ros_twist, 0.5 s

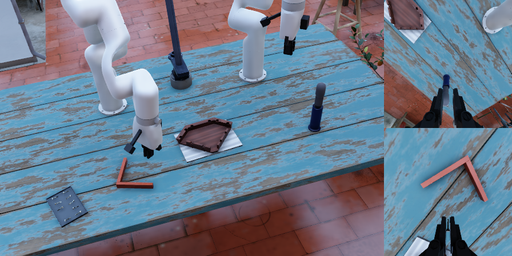R 493 -237 104, -4 -11 -99, -78 -62 10, 6. L 390 328 338, 0 0 -100, -76 65 0, 17. Camera 1536 -289 1113, -73 15 -67, 27 96 -7

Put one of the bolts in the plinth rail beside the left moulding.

right_twist: {linear: {x: -0.058, y: 0.210, z: -0.004}, angular: {x: 0.56, y: 0.36, z: 0.21}}
right_gripper: {position: 0.001}
left_twist: {linear: {x: 0.000, y: 0.000, z: 0.000}, angular: {x: 0.00, y: 0.00, z: 0.00}}
left_gripper: {position: 0.017}
